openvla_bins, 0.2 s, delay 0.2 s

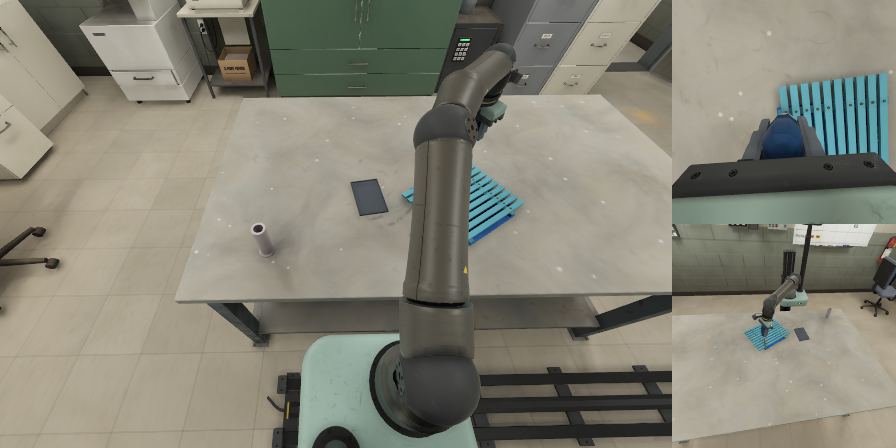R 435 -287 820, 22 45 87, 50 71 -49, 33. Base. Camera 673, 0 -57 -82

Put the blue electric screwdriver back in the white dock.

128 125 122 128 128 128 55 128 128 128
